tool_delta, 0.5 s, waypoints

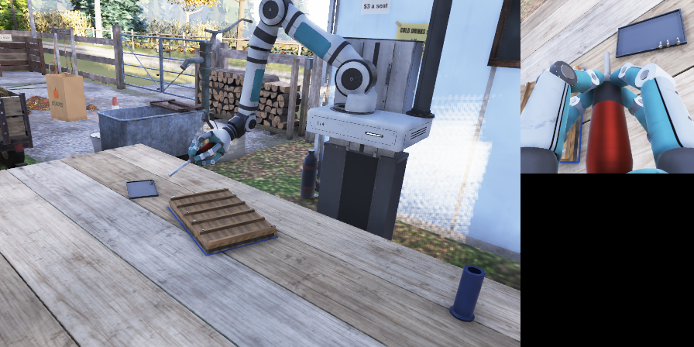R -208 416 1275, -67 42 -61, 23 90 37, 20, tips 0 -19 145, 18 -6 145, 10 14 145, -10 14 145, -17 -6 146. Base. Camera 1293, 2 34 94, 100 -5 0

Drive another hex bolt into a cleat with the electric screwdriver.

R541538492492535472485t502522486i470508478m486481485r516475478l529506480 B500500500
